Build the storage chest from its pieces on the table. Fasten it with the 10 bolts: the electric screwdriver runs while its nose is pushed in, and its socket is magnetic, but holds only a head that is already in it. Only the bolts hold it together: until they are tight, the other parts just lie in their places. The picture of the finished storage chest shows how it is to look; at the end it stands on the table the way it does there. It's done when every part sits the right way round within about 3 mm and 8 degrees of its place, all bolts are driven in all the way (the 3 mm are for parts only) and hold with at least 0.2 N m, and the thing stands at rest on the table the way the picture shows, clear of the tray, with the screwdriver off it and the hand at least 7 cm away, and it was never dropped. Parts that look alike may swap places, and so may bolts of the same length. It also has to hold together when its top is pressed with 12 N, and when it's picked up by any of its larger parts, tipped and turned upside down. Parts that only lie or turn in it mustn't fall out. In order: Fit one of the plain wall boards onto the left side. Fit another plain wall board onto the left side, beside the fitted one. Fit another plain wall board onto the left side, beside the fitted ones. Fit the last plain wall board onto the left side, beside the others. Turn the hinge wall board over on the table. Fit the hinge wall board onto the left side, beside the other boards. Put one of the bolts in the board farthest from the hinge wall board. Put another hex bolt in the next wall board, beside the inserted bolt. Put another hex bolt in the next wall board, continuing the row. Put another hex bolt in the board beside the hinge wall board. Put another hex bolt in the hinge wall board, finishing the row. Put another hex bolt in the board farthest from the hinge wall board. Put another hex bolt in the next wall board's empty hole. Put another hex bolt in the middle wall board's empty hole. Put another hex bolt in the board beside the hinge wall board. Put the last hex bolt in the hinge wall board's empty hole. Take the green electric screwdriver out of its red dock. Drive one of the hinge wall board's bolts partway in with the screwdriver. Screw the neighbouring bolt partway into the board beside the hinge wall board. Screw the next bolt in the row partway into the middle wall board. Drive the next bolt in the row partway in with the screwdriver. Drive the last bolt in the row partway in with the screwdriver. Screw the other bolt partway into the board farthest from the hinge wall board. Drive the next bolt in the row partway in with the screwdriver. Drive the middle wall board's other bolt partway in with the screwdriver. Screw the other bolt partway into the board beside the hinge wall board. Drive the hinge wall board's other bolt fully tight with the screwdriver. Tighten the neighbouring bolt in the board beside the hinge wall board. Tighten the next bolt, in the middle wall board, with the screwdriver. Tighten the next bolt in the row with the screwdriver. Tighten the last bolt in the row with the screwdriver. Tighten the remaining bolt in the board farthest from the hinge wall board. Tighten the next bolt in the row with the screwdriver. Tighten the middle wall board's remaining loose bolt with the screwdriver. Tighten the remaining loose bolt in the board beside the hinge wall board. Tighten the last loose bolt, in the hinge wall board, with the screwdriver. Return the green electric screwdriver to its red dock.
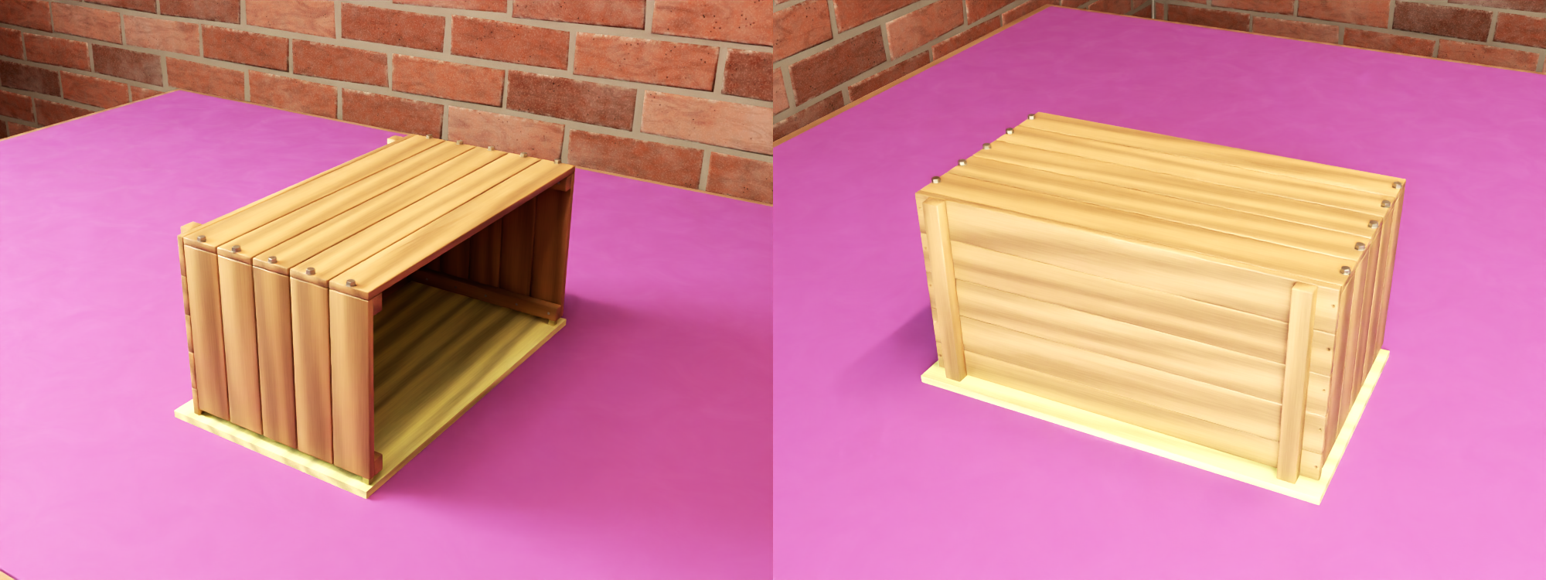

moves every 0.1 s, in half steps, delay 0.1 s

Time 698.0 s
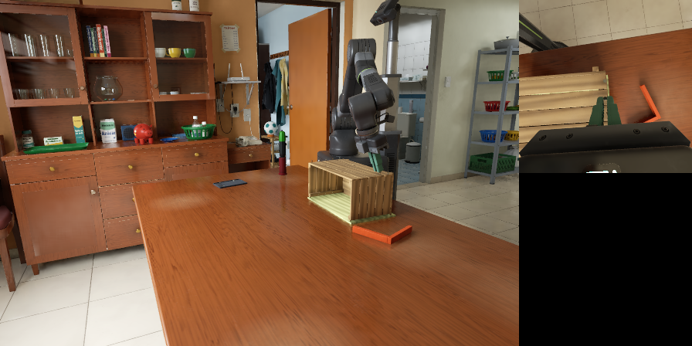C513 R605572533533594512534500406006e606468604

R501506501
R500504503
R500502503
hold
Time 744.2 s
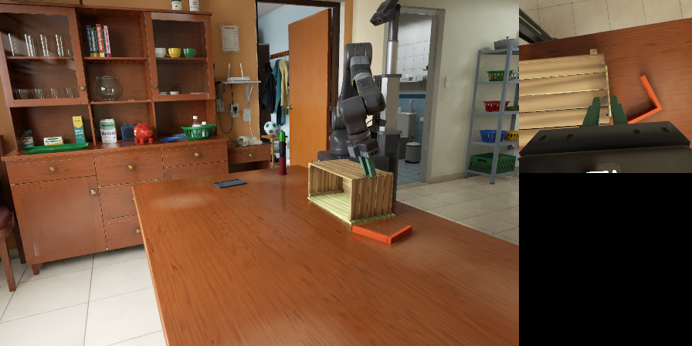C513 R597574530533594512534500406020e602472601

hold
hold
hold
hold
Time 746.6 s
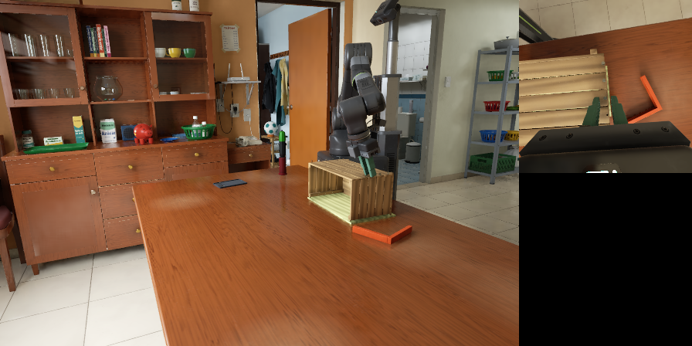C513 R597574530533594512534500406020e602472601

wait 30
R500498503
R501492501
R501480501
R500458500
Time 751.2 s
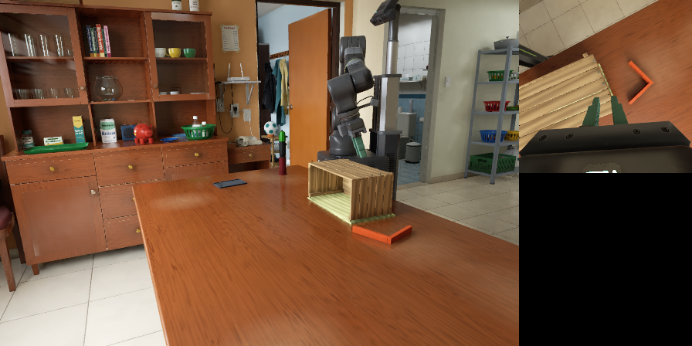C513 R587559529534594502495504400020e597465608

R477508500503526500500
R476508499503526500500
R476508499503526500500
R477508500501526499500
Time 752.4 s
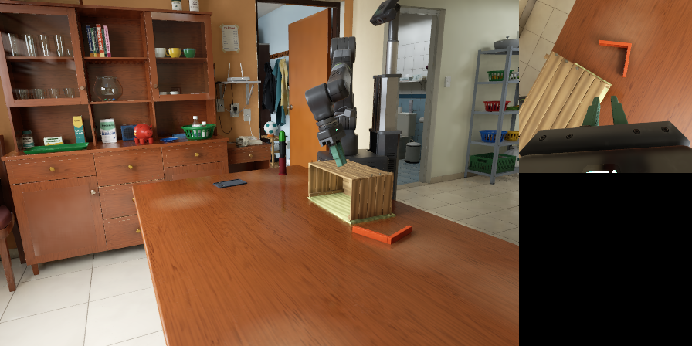C513 R571565528533594487440510421020e588465609

R475508506503526497500
R476508507503526497500
R476508507503526497500
R475508506501526499500
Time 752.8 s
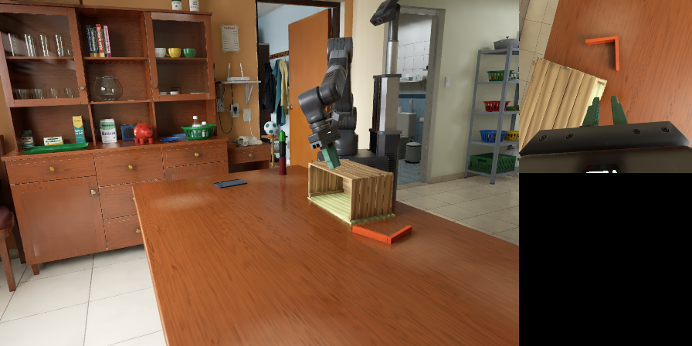C513 R565567529532593482426513434020e586465610

R475508503501526499500
R475506503503526497500
R475506506503526497500
R473508507501528496500
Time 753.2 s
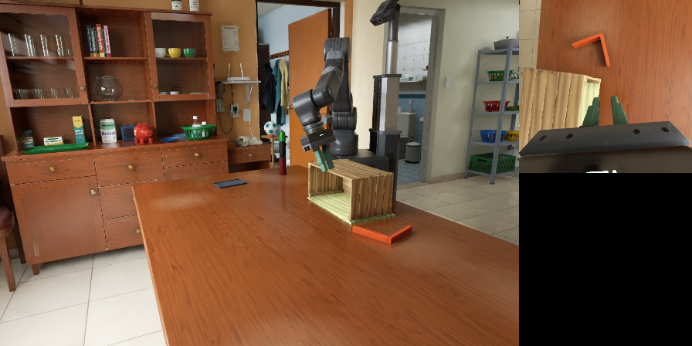C513 R558569529529593477413516453020e583466611

R473508507501528496500
R475508509501526496500
R475506509500526497500
R475506509501526496500
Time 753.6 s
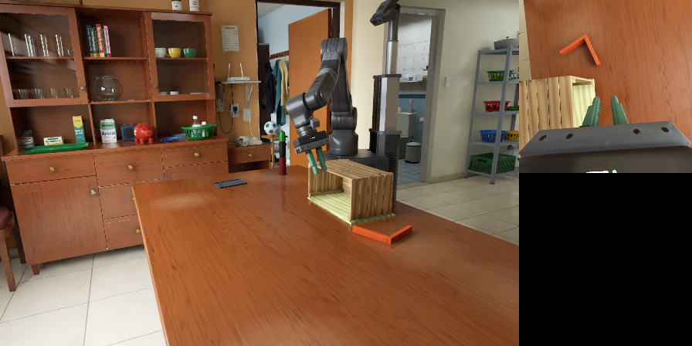C513 R553571530527592473406519470020e580466612

R475506509501526496500
R473506507501526496500
R475506509501526496500
R475506509501526496500
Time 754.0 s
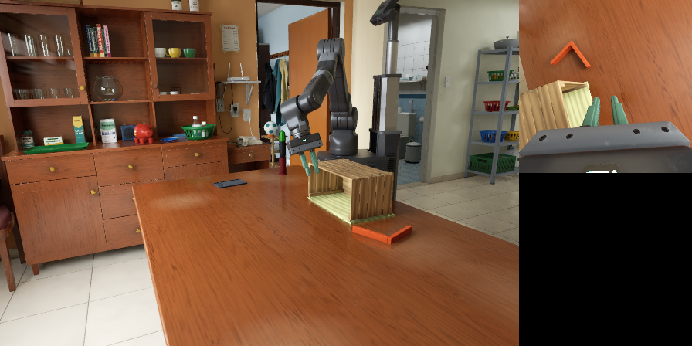C513 R547573532525592469403523490020e577466613

R473506507501526496500
R475506509501526496500
R476508510501526496500
R475506511500526494500
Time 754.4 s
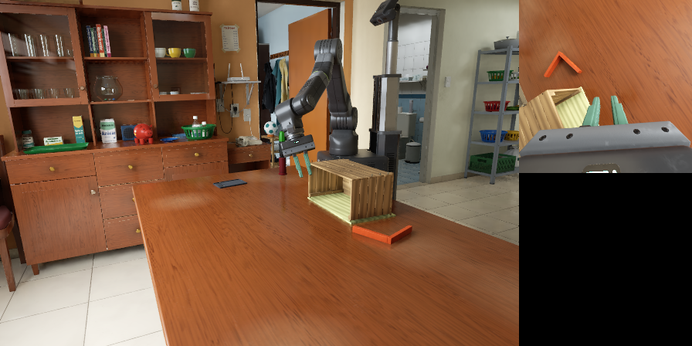C513 R541575533521591465404527512020e575466614

R472506511500526494500
R475506511500526494500
R476506510500526494500
R473506513501526496500
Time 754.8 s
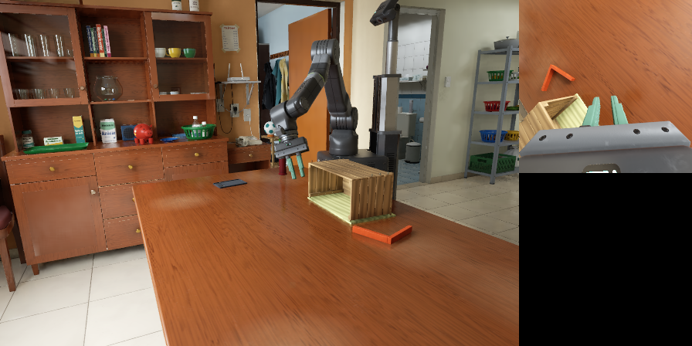C513 R535577535518590461409530529020e572466615

R472506514501526496500
R475506514500526494500
R476508513499526493500
R475508511500526494500
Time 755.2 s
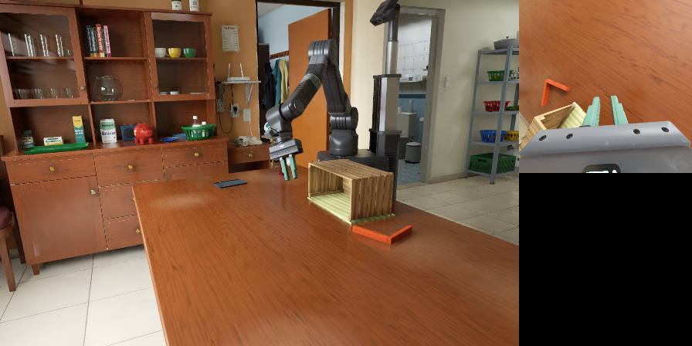C513 R529579538514590459418534546020e569467616

R476506513500526494500
R476506516500526494500
R475508517499526493500
R475508514497526494500
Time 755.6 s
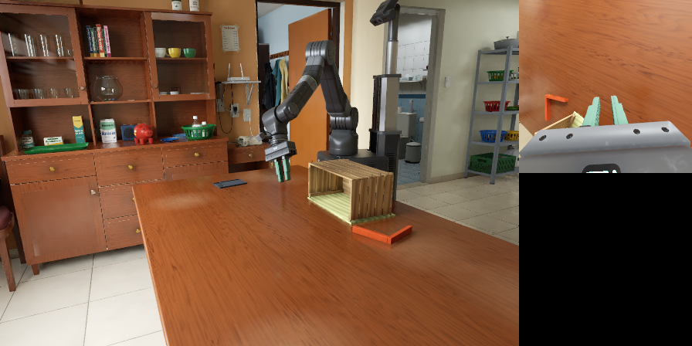C513 R523581541510589456431538562020e567467617

R476508516500526494500
R476506516500526494500
R475508517499524493500
R473508518499526493500
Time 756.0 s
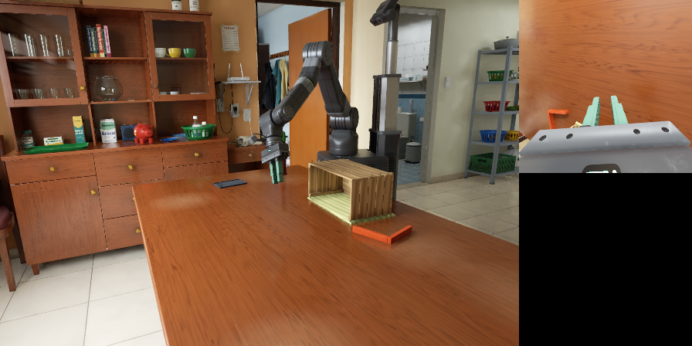C513 R517583543505589454447542574020e564468619

R475506520499526493500
R476504518497526494500
R476506518497526494500
R476506518499524493500
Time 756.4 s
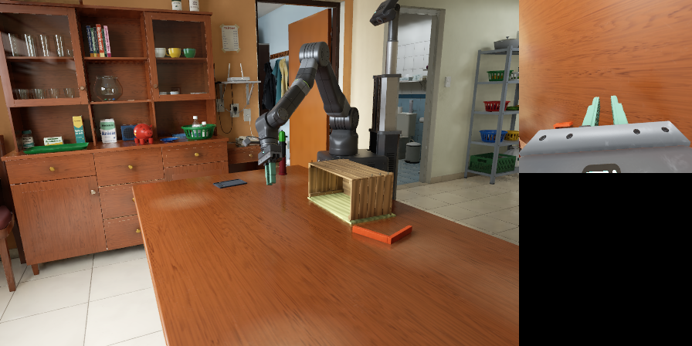C513 R511585547501588452465545582020e562468620

R476506518499524493500
R476506521497526494500
R477506523497526494500
R479506521496526493500
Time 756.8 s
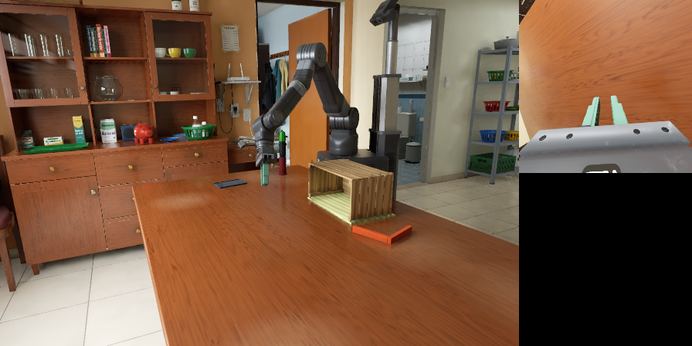C513 R506587552496587451484548586020e559469622

R476506521496526493500
R477506523499526493500
R477506523499526493500
R479506524496524493500
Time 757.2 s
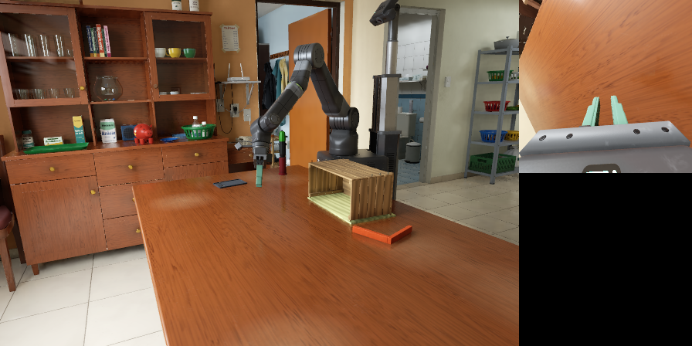C513 R501588556491586450504550587020e557469623

R479508524496526493500
R479508524496526493500
R477506523496526493500
R476506524497526494500
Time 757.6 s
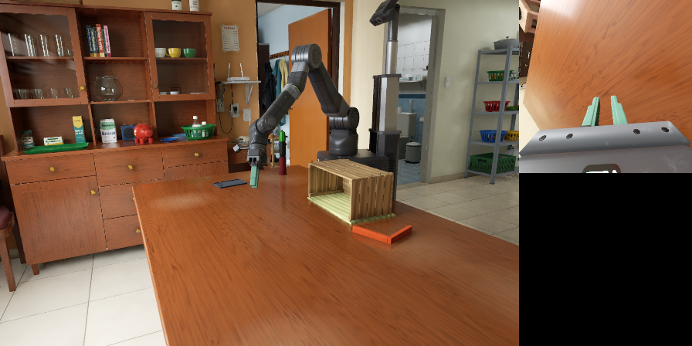C513 R495590561486585450524552582020e554470625

R480506523497522494500
R490504513497512497500
hold
hold
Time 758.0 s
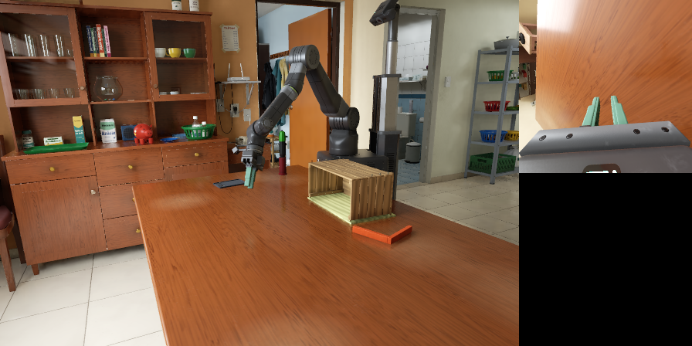C513 R492592564483585450536553577020e553470626

R503496503500500500500
hold
R501498501
hold
hold
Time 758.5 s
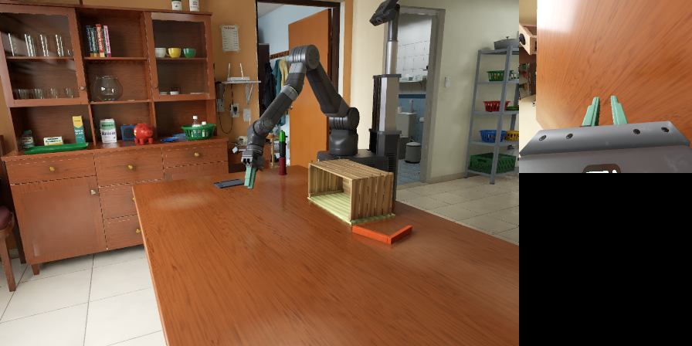C513 R492592564483585450536552577020e553470626

hold
R496500507499506499500
R489502517496516496500
R482506524496524493500
R479506527496526493500
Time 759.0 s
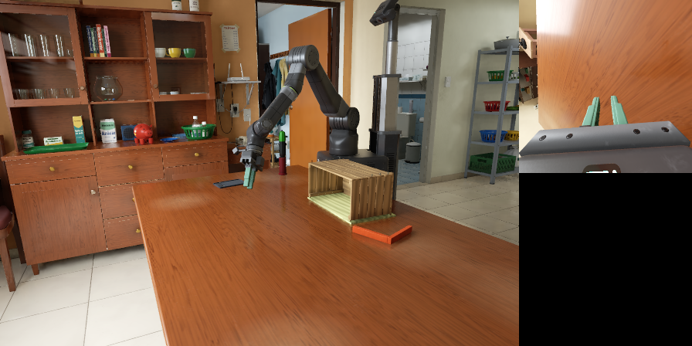C513 R489593567480585451546553572020e552470626

R479508527494526494500
R480506528494526494500
R480506528494524494500
R476504530494524497500
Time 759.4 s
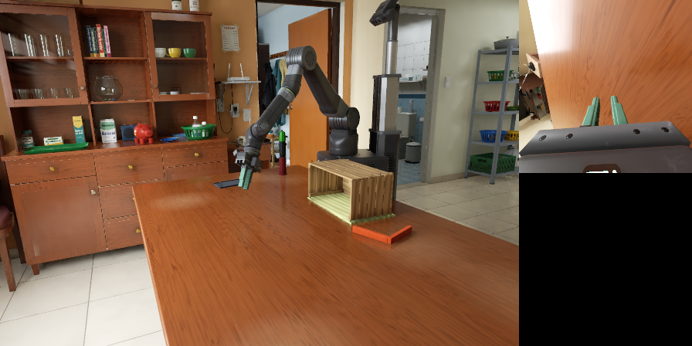C513 R485595572475584451559553561020e549471628

R472502528493526499500
R468500524493526501500
R463498526493526504500
R465496527492524506500
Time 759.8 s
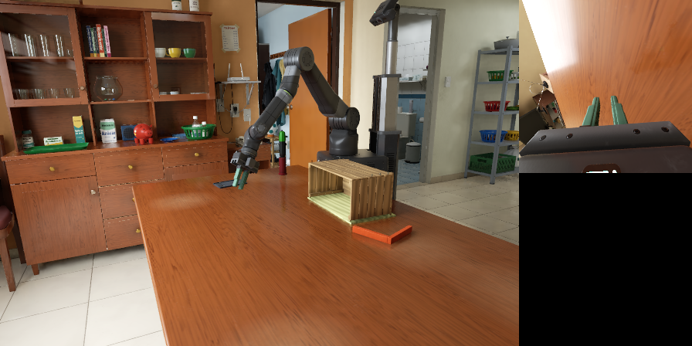C513 R478595577466581453570555545020e547472630

R466496528490524504500
R466494528490524504500
R466492528490524507500
R468492530490524507500
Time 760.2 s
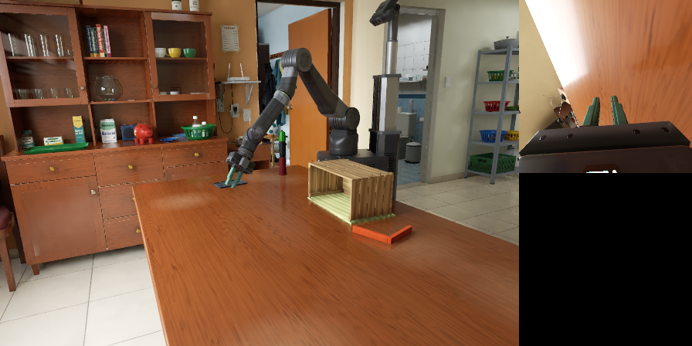C513 R470595583455577454575560527020e545472632

R469494531489524506500
R470494533489524506500
R470492533489522506500
R472490534489522506500
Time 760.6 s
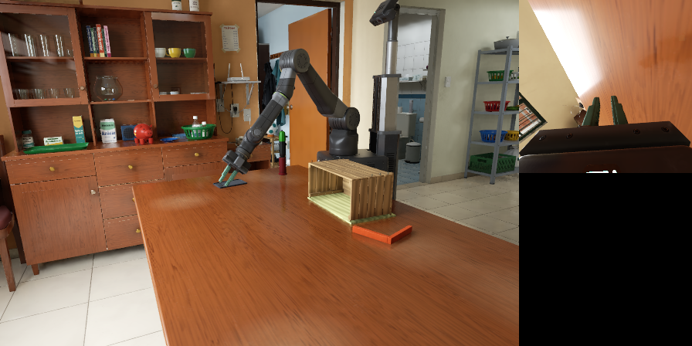C513 R462593590443570458575566506020e543473634

R472490534489522506500
R472490537489522506500
R472488537487522507500
R473488535487522507500
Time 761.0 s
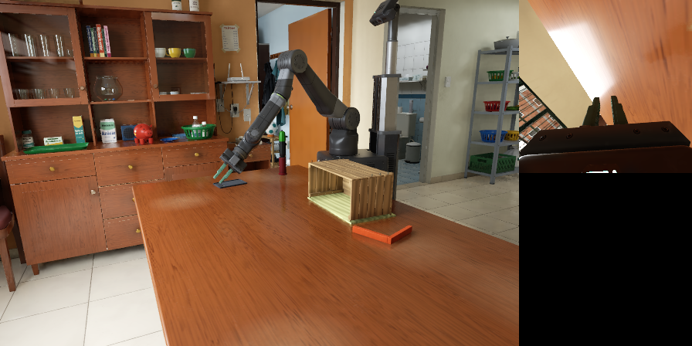C513 R455591598433564462572568488020e541473636

R476490535487522507500
R476488538489520509500
R477488540487520507500
R480490540486520506500
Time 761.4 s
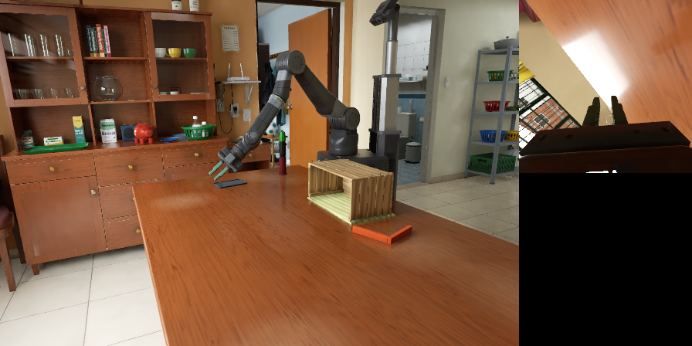C513 R449589606424557468565570470020e539474638

R485496538487520504500
R489500540484520501500
R493504541484520499500
R497510542484520496500
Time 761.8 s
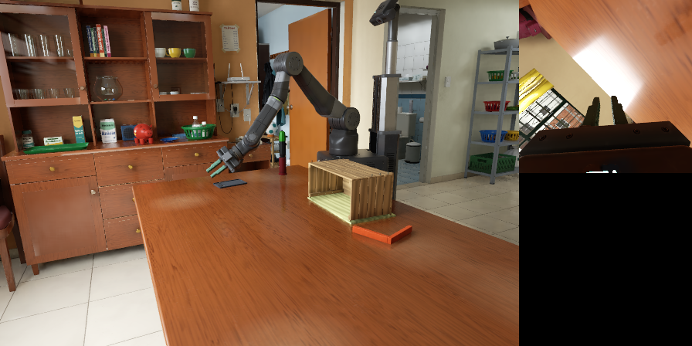C513 R447589613419553473559567455020e536475640

R499512541483520494500
R499510544483520494500
R499510544483520494500
R500510542484520496500
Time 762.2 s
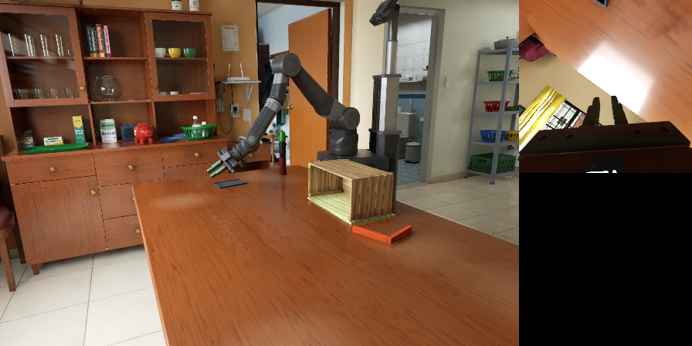C513 R446592622418553479553558438020e534476642

R502510544483520497500
R502508544483520497500
R502508541483520497500
R502510541483522497500
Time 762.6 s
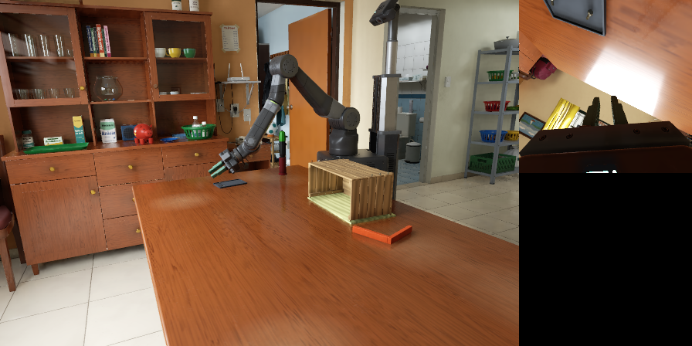C513 R446594631417553484544547424020e532477645

R503512542484522496500
R503512542483520497500
R503510542483520497500
R504510544483520497500
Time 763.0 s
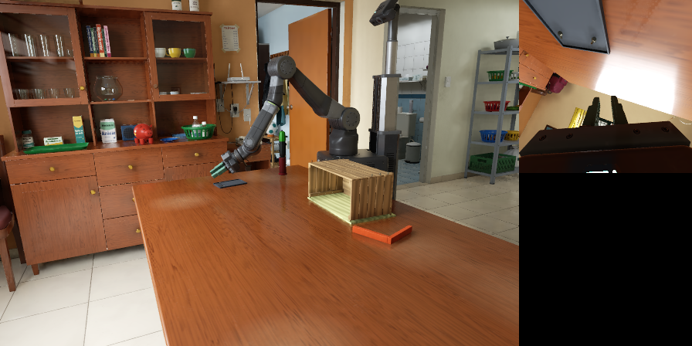C513 R446597640416553491532535412020e530478648

R506510542482520499500
R507510541483520500500
R506508542484520499500
R507510544484520499500
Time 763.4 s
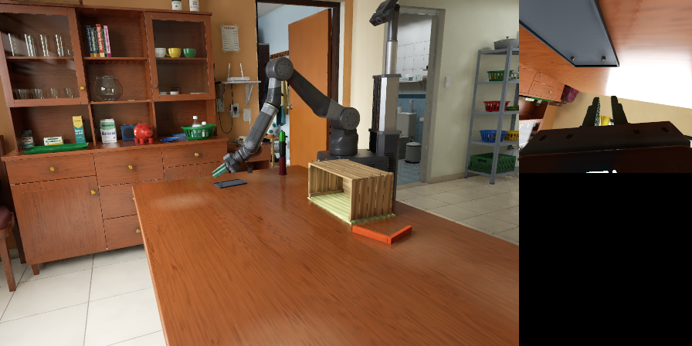C513 R447600649416554497518523404020e528479651

R509510542483520500500
R510510541483522500500
R510512541483522500500
R510516538483520500500
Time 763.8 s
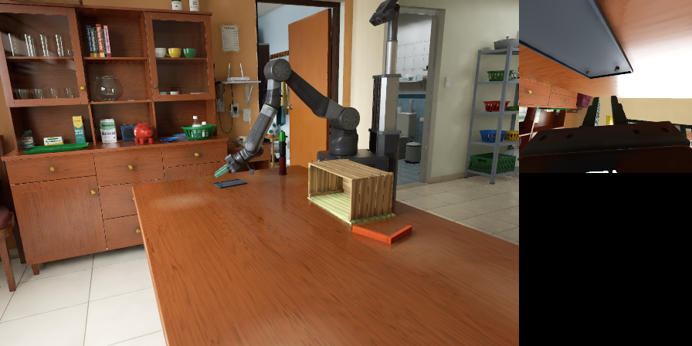C513 R448602658416554503503510401020e525481654

R507518533487516501500
R506522523492512500500
R506522514494506500500
R503518506
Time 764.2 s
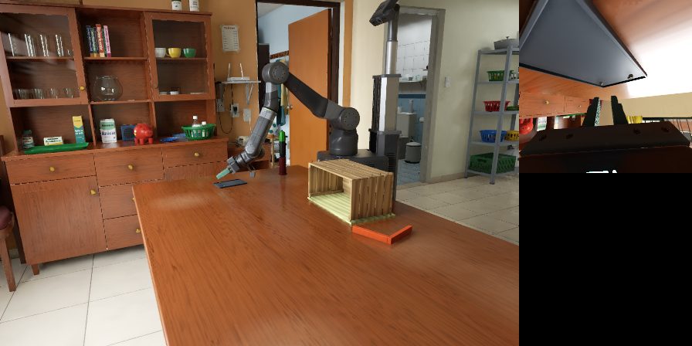C513 R449607664417555507492501400020e523485655

R501512501500502500500
hold
hold
hold
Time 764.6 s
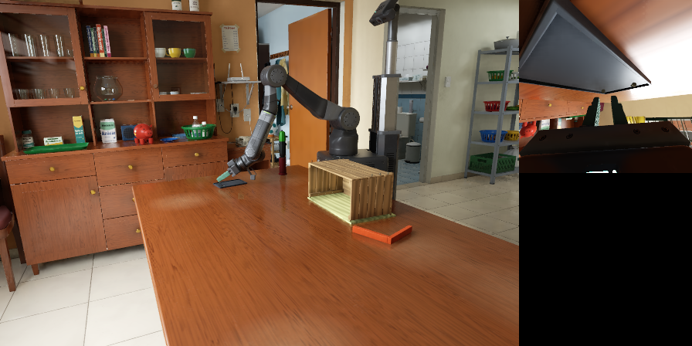C513 R450609665417555508491500400020e522486655

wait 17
R501498501500500500491
R503500503
R503502503
R503506503
R503508503
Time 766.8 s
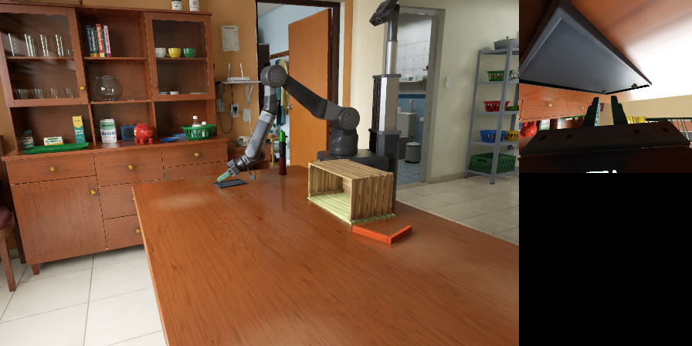C513 R450610665417555508491501400011e521487655

R501508501
R501508501
R501508501
R501504499
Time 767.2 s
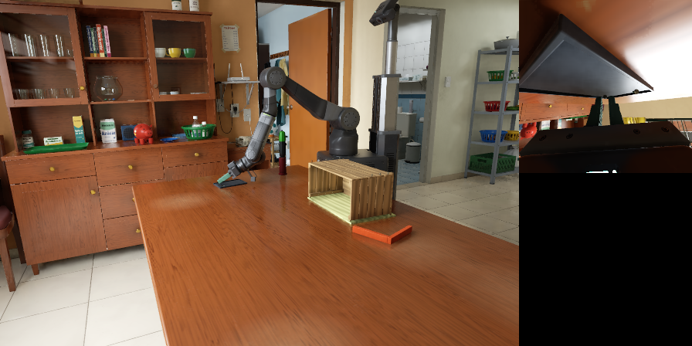C513 R450612665417555508491500400011e520489654

R501502499
hold
R501500501
R501500501500500500489
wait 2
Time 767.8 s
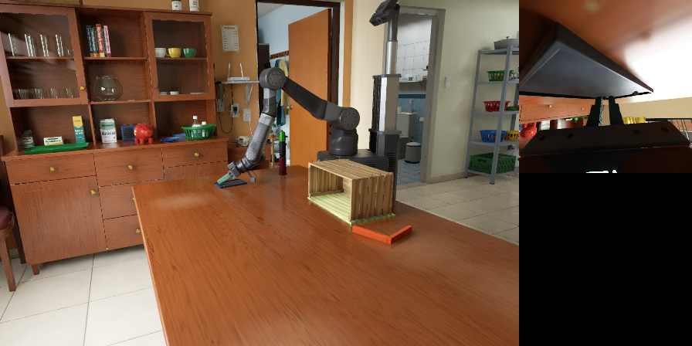C513 R450612665416554508491500400010e520489654

hold
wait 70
R501496501
R501490501
R500480497500498500500
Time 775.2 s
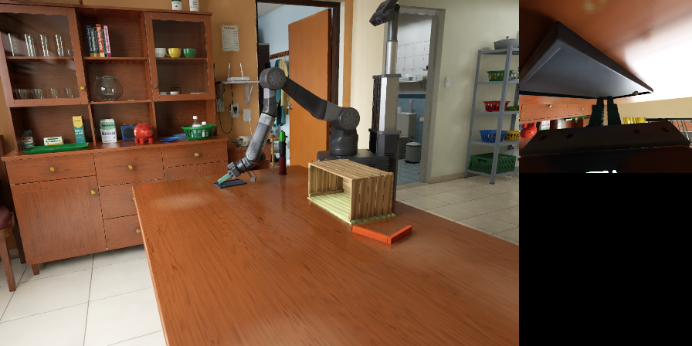C513 R450611665417555508491500400006e521488654

R500472492503494500500
R499470484508490500500
R496474476511486500500
R493480467514484500500
